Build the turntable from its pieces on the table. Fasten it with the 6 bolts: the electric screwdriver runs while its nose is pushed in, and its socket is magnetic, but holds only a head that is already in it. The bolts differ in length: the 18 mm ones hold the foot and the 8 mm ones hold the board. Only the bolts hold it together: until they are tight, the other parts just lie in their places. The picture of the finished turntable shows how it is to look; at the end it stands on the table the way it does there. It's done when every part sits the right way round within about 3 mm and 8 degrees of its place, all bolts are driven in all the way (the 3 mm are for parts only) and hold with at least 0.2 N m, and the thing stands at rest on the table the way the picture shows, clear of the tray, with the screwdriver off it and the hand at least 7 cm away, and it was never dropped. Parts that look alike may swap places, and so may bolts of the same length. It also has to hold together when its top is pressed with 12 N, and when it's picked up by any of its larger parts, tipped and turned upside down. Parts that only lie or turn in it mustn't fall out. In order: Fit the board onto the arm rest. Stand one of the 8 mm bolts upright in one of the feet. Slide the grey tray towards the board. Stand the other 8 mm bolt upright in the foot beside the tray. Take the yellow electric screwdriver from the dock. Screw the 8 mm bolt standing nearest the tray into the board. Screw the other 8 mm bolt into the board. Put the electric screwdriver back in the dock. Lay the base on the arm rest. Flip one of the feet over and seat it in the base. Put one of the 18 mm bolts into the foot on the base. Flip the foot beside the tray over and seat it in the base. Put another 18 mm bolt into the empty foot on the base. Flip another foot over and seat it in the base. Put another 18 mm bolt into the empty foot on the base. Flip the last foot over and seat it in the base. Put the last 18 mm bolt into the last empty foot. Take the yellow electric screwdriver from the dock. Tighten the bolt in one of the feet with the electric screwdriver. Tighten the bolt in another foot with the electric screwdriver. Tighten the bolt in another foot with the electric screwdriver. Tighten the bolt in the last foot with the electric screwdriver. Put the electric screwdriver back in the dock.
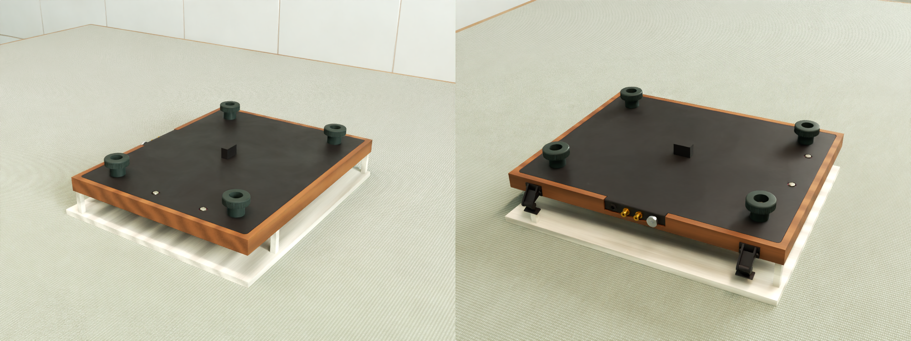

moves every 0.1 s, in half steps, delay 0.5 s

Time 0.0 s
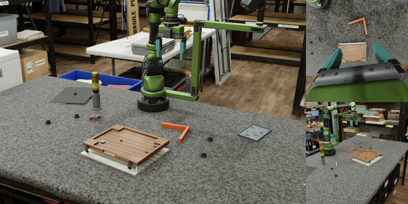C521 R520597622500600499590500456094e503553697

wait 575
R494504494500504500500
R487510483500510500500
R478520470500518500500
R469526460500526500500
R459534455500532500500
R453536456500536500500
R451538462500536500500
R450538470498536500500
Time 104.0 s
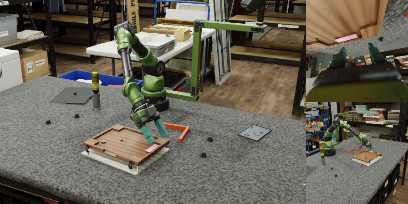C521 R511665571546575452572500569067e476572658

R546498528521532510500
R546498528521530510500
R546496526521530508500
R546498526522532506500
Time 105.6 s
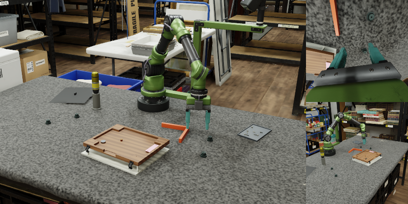C521 R548663592499600491599500488067e524568661

R543498521519530489500
R544498521519530489500
R546496522519530487500
R545496519517530485500
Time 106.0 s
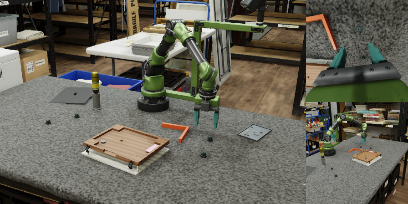C521 R560663597504600509593500464067e526574655

R543498519517530485500
R543500521517530485500
R544500521515530483500
R543500519513530483500
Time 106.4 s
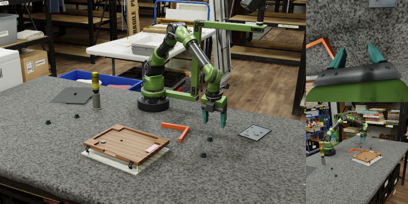C521 R569662602515597521582500443067e527576653

R543500521513530483500
R543500521511532481500
R543502521511532481460
R543502521509530481460
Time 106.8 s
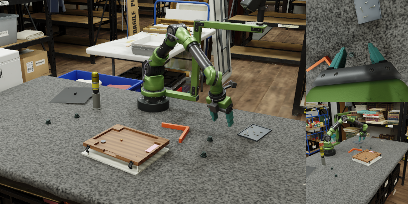C521 R577662606529592527570500428067e527577652

R542502523510530479460
R540504523508530479467
R543506521506530478500
R543508521506530478500
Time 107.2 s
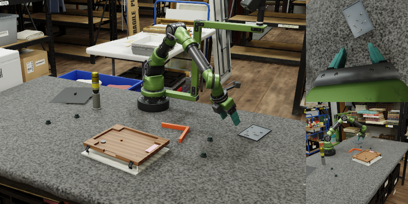C521 R588662611549583527548499413067e526575654

R541508521504530476500e481500491
R541510521502530476500
R541512521502530478500
R539512521502530478500
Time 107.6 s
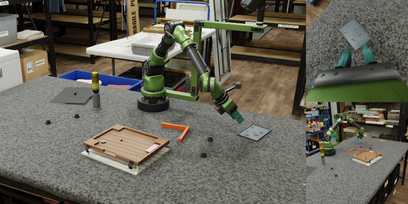C521 R597663616566572519528499404026e524573655

R537516519502528480500e521512494
R533524515499524484500
R529528508499518488500
R518526499
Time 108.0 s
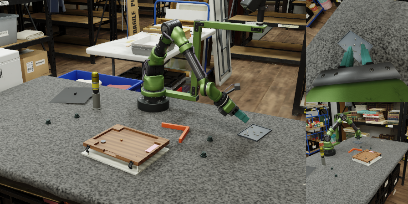C521 R606666621580559504506499400026e520574653

R510520499
R504512496
R504508498
R502504500
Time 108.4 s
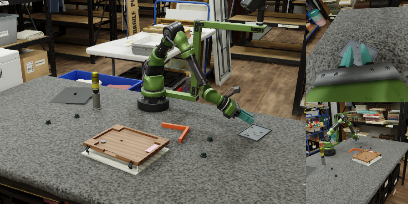C521 R613670625587549489488500401026e526578651

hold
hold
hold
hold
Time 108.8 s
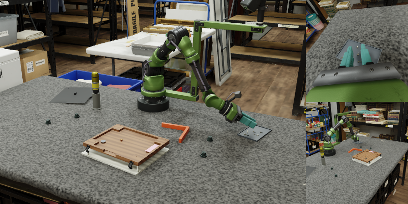C521 R616674624587547487485500401026e529580649

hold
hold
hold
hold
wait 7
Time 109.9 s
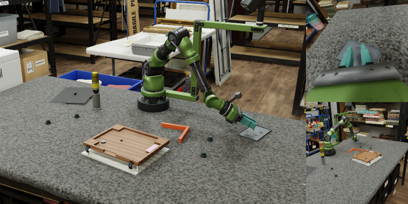C521 R616674624587547487485500401026e529580649

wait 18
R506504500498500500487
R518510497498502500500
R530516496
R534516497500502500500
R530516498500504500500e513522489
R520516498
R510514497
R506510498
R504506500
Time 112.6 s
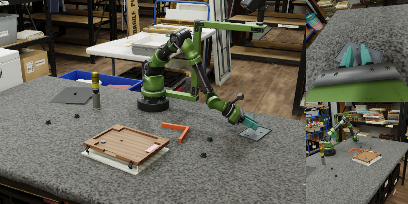C521 R620677624587547486485499401020e533584649

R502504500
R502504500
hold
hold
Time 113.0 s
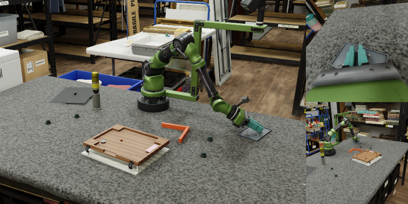C521 R624680624587547485483499401013e535587647

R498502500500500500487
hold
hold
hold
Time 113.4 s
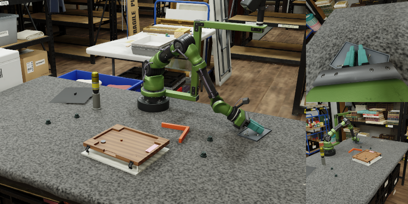C521 R625681624587547485483499401013e535588646

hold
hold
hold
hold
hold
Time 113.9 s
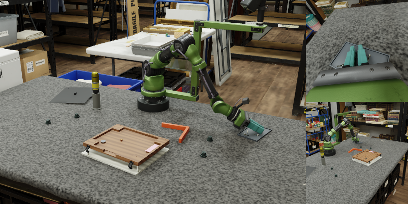C521 R625681624587547485483499401006e535588646

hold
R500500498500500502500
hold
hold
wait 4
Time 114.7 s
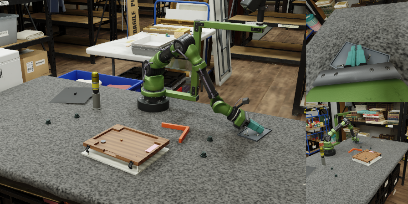C521 R625681624587547485483499401006e535588647

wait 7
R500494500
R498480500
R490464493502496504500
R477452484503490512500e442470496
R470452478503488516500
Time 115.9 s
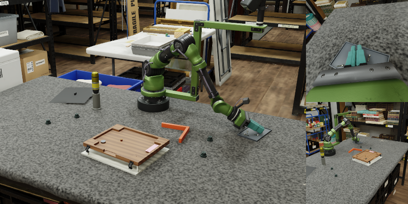C521 R625681623587547485483499401006e535588647

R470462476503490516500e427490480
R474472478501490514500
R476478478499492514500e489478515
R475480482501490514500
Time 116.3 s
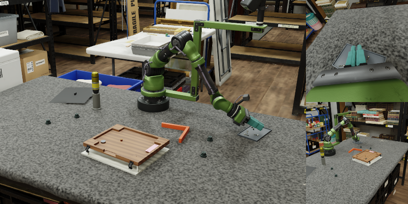C521 R622674622585551488486500401006e529583647

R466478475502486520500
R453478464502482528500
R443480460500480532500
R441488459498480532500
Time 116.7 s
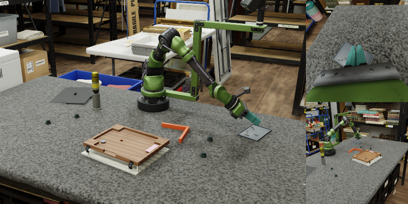C521 R616667617580560494493498400006e519580646

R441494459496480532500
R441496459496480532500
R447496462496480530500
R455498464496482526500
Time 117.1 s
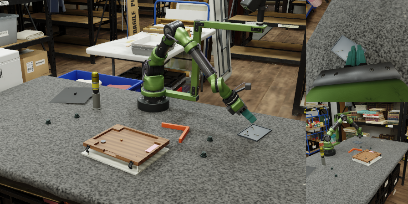C521 R607662610568573503506499400006e525574655

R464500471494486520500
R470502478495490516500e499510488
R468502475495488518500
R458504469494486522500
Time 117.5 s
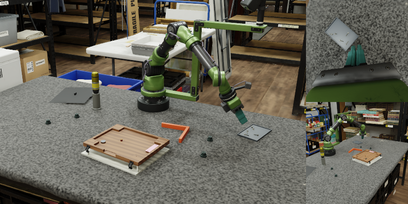C521 R595660601548587509520499402006e528575654

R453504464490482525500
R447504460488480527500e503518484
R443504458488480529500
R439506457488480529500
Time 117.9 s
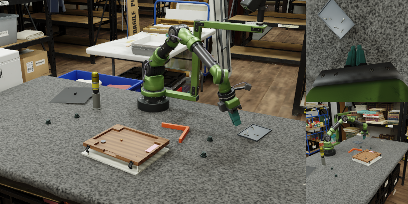C521 R587660595535593510529499404006e529578652

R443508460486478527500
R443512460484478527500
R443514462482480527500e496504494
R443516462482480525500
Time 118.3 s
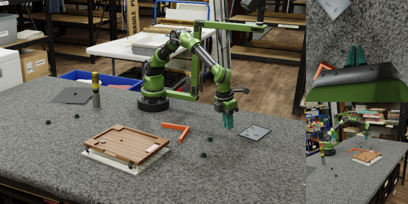C521 R576661587514599506542499409006e531582649

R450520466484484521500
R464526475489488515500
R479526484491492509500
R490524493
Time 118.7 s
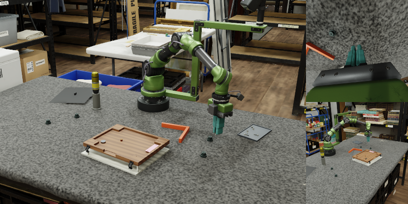C521 R563664579494600495556500417006e532584647

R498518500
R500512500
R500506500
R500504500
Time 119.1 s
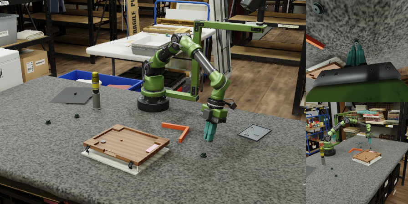C521 R555668573483597485564500423006e532585647

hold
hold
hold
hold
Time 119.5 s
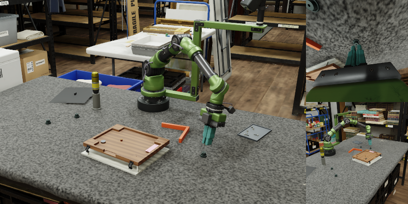C521 R555671573483597485564500424006e532586646

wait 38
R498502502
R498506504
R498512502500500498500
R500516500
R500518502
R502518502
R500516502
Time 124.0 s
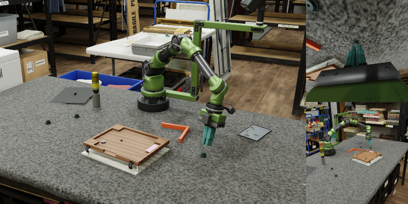C521 R554672573483597485564499423006e532586646

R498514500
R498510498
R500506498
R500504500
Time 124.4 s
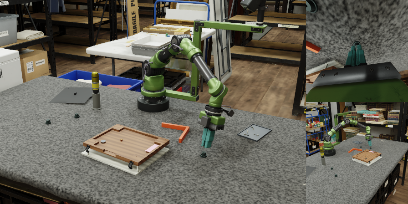C521 R554675573484597485564499423006e532587645

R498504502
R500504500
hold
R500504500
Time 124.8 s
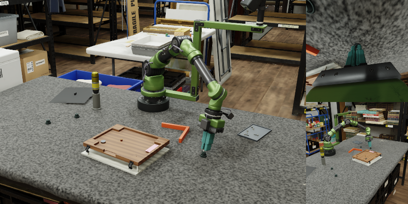C521 R554678573484597485564499424006e532588645

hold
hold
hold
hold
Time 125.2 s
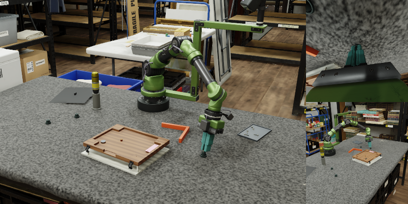C521 R554679573484597485564499423006e532588645

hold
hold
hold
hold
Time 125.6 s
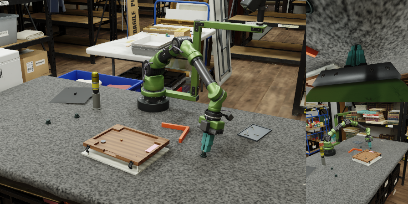C521 R554679573484597485564499423006e532588644

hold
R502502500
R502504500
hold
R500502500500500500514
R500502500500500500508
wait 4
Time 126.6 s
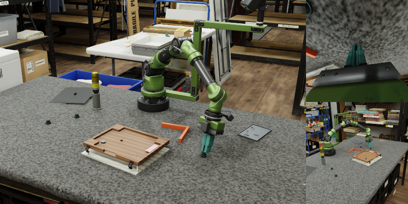C521 R554680573484597485564499423006e533589644

hold
hold
hold
hold
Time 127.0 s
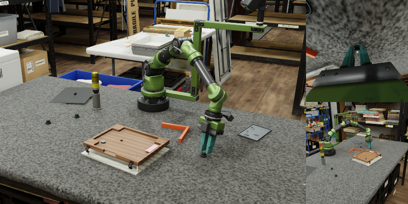C521 R554680573484597485564499423018e533589644

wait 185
R502494500
R504480504
R511464513
R522450526502498498500
R537446539504496496500e486466521
R550448554506494494500
R557458563506494494500e488470523
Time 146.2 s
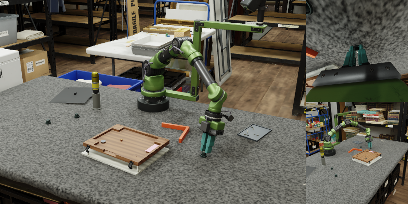C521 R555679573484597485564499423014e533588645

R565472567506494494500
R559484563506496494500e497486512
R550494554506496494500
R537498541504496496500
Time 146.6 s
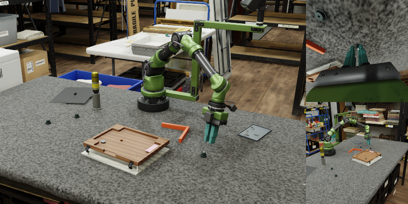C521 R561669580486598486566499425014e531581650

R531502534504496496500e500496504
R530500532502496496500e494498498
R537500543504496496500
R550502560506496494510e506498504
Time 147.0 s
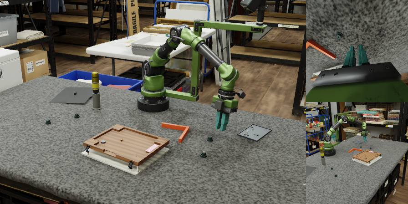C521 R572663592490599490569499427014e531578653

R561508571506494494500e506502500
R563514571506494494500e507510492
R561524567506494494500
R550534554506494494500e513522485
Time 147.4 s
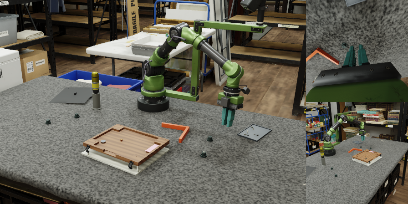C521 R581663601494599492571499430014e531577654

R533540537
R515538517e505522482
R506530506
R502522502502500498500
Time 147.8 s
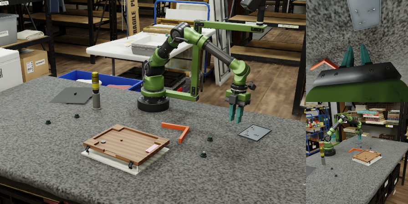C521 R593665616498600497574500433024e533578654

R500514500
R500508498
R500506498
hold
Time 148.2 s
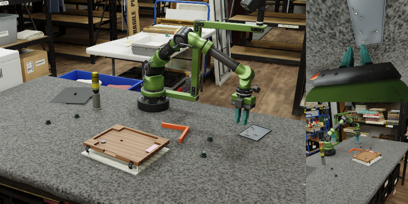C521 R599673622499600499575500434024e535582651

hold
hold
hold
hold
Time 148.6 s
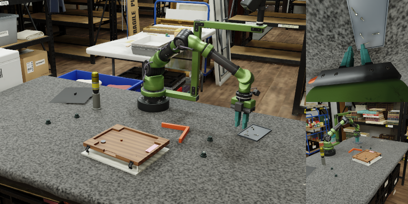C521 R600676623500600500575500434024e535584650

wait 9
R500506502500500500492
R500520504
R500528504
R500526504
R500520502
R500514500
R502508500
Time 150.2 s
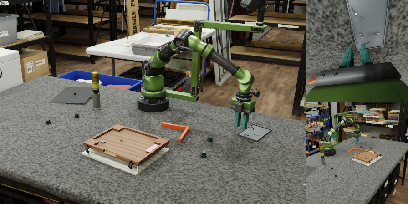C521 R600677623500600500575500434024e535585649

R502504500
R500502500
hold
R500500500500500500484
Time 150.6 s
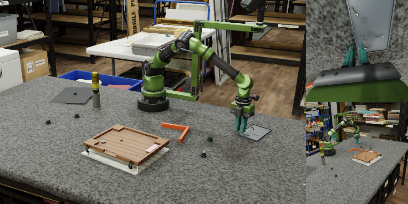C521 R600683623500600500575500434016e536586648

hold
hold
hold
hold
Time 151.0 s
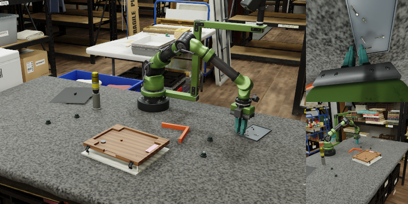C521 R600683623500600500575500434016e537587648

hold
hold
hold
hold
hold
